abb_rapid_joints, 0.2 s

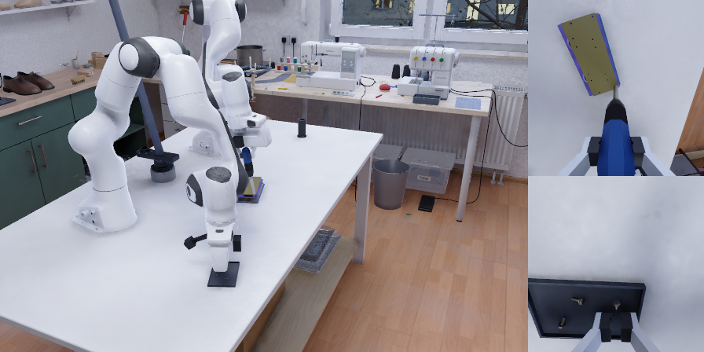R joints 13 30 -20 135 30 19 -58, 540 -453 782, -1 0 -100, -42 91 1, 9. L joints 44 10 6 131 -14 36 -28, 417 -52 946, 14 2 -99, 99 0 14, 28. Camera 1158 -1452 1587, -40 82 -42, 90 42 -2
T_ROB_R: MoveAbsJ [13.1,29.8,-19.5,135.2,30.1,19.2,-57.6], vmax, fine, tool0;
T_ROB_R: g_MoveTo 8.9;
T_ROB_L: MoveAbsJ [43.7,9.9,6.5,130.8,-14.4,35.6,-28.5], vmax, fine, tool0;
T_ROB_L: g_MoveTo 28.1;

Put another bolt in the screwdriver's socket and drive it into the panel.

T_ROB_R: MoveAbsJ [12.7,30.2,-19.1,135.2,30.5,18.8,-57.9], vmax, fine, tool0;
T_ROB_R: g_MoveTo 9.5;
T_ROB_L: MoveAbsJ [47.1,8.7,4.9,134.1,-25.3,32.2,-17.1], vmax, fine, tool0;
T_ROB_L: g_MoveTo 0.0;
